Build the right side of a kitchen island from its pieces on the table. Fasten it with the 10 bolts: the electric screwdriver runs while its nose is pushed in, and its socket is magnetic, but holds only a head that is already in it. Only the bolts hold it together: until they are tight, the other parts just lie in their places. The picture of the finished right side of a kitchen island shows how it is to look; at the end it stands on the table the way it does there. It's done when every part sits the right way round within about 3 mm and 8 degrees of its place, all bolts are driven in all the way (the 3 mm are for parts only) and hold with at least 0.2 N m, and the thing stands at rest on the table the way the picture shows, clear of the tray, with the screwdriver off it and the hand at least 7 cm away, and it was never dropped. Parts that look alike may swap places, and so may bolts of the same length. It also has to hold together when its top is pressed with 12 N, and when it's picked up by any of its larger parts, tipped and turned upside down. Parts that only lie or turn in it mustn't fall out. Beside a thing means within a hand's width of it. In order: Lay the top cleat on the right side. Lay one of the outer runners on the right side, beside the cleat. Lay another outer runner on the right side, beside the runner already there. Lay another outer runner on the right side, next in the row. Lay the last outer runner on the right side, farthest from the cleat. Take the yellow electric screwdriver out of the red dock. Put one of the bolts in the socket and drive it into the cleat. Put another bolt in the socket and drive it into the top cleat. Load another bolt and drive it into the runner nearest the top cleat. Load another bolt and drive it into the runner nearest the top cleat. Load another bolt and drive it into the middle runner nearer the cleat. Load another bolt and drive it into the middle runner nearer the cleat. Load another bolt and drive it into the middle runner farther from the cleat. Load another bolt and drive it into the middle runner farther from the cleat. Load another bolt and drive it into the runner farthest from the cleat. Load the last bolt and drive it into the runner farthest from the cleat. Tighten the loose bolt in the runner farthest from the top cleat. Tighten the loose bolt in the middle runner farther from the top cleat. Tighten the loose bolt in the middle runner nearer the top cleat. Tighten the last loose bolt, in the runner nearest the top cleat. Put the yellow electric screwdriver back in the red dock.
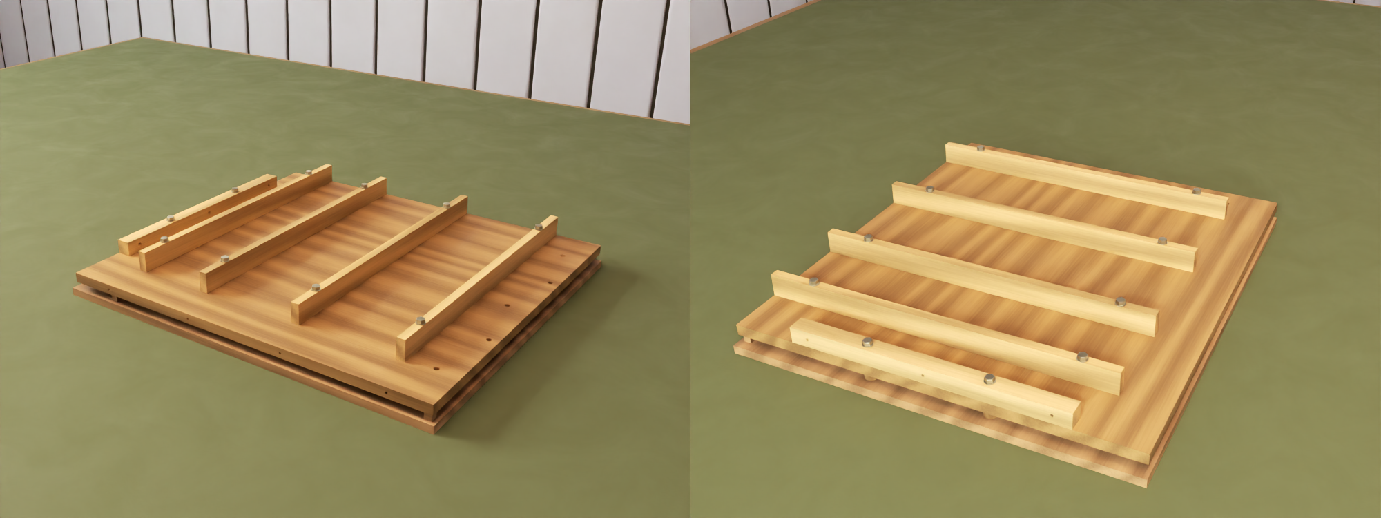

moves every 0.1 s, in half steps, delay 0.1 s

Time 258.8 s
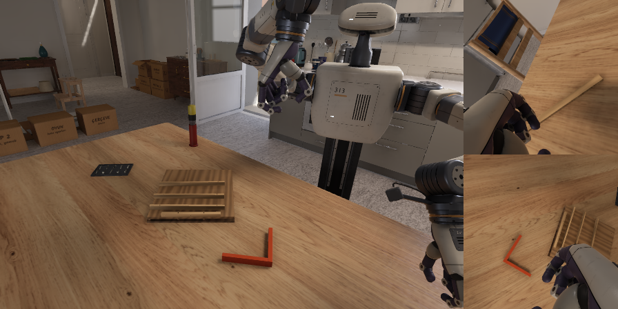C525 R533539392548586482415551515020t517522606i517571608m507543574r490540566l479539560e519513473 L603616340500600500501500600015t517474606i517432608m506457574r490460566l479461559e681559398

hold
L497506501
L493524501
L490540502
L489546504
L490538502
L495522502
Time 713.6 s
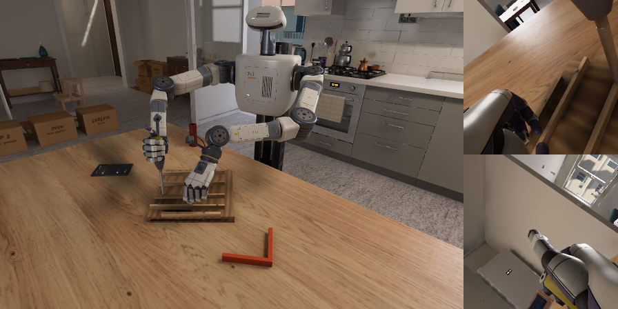C525 R454582439578478441437476426000t568594579i522546586m505543583r489541579l471546576e425566556 L474630434499600500551501586003t517466607i518440608m507457574r490460566l478461559e565580484

R499504502
R492500503501500494500
R482498501501500489500
R465500499501500478500
R450500499501500470500
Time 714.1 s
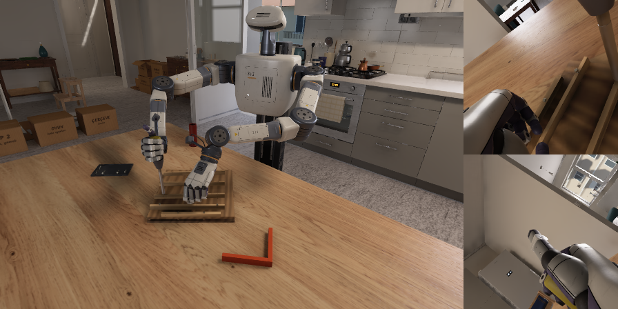C525 R451581439576473441436480426000t568594579i522546586m505543583r489541579l471546576e425566556 L474630433499600500551500586003t517466607i518440608m507457574r490460566l478461559e565580484

R438502500502500463500
R434506500501500461500
R435510498501500461500
R439512498502500463500
R453512498503500470500
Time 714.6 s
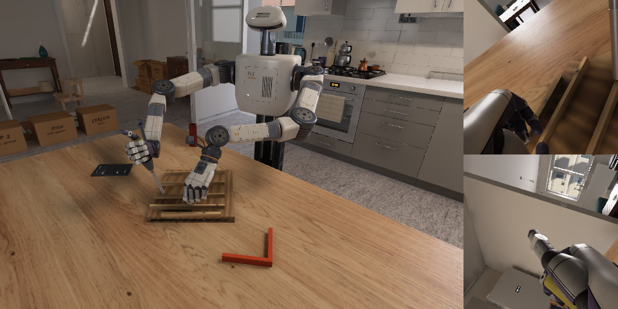C525 R436581439565452441433500426000t568594579i522546586m505543583r489541579l471546576e426570556 L474630433499600500551501586003t517466607i518440608m507457574r490460566l478461559e565580484

R467512500501502478500
R482506501500502487500
R491500500501500494500
R498494499
R500490500
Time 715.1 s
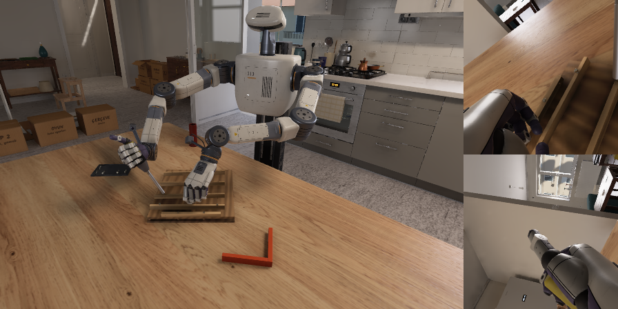C525 R431582439559446441433508426000t568594579i522546586m505543583r489541579l471546576e426572556 L473630433499600500551500586003t517466607i518440608m507457574r490460566l478461559e565580484

R500488500
hold
R500494500501500498500
hold
hold
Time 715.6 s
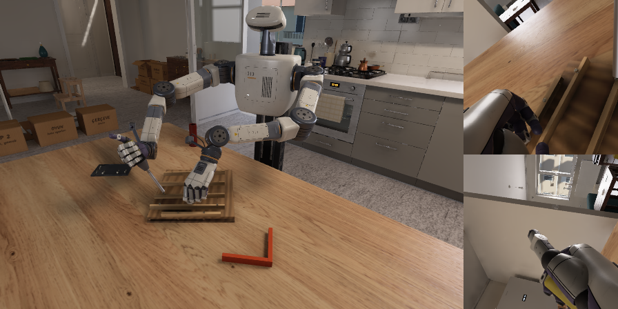C525 R431581439559445441433508426000t568594579i522546586m505543583r489540579l471546576e426571557 L473630433499600500551500586003t517466607i518440608m507457574r490460566l478461559e565580484

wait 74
R502484501 L507498499
R502464501502502496500e486476507 L517496492
R498470499506510487500 L530492483
R494502493513518473500 L540486475
R494536489517526459500 L548482467
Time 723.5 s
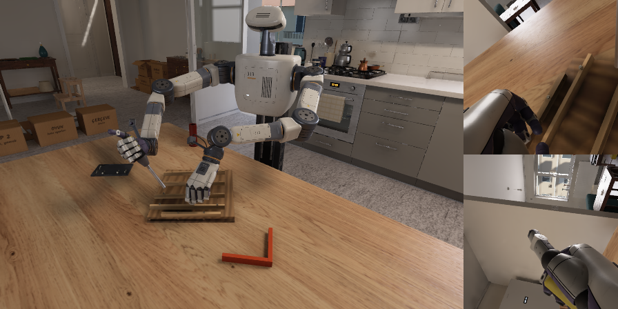C525 R430577439554443437431513429000t568594579i522546586m505543583r489540579l471546576e424569559 L477629431499600500551500586003t517466607i518440608m507457574r490460566l478461559e569580482

R495550487517528453500 L554482463
R495554487519528454500e512530492 L559480463
R495552487519528454500 L561478464
R495550487519528454500 L560476466
R495552487520528452500 L558478465
